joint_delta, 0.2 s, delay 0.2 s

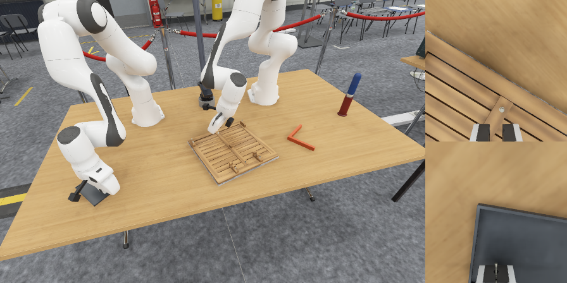R joints -33 29 10 133 -16 18 -148, 536 -540 783, 1 0 -100, -65 -76 0, 2. L joints 44 17 8 142 46 25 55, 335 -11 833, -24 -25 -94, -72 69 0, 12. Camera 1155 -205 1467, -74 14 -65, 23 97 -5

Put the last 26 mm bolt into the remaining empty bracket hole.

R465407568558571540496498 L402516513415635601416500
